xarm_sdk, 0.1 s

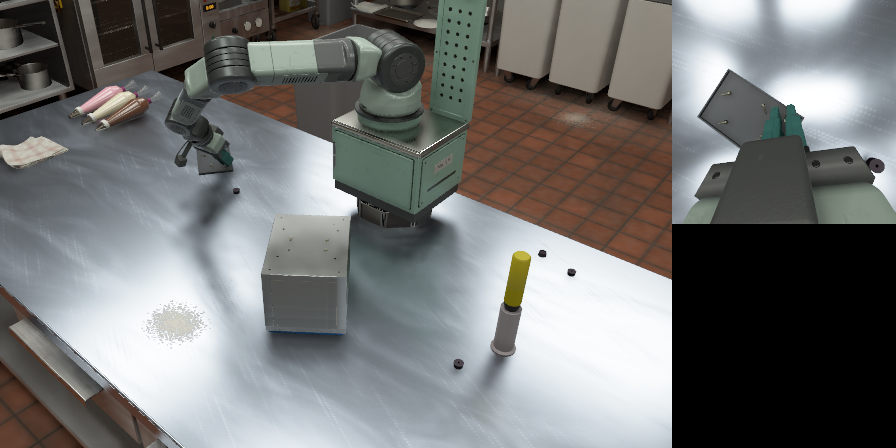R 148 -477 29, -58 -6 -81, -10 99 0, 10. Camera 1136 790 892, -62 -54 -57, -66 75 0
arm.set_servo_cartesian([148.5, -476.8, 28.6, -179.9, -36.0, -174.1])
arm.set_gripper_position(91)

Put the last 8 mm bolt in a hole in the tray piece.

arm.set_servo_cartesian([149.1, -477.6, 24.2, -179.8, -36.0, -174.0])
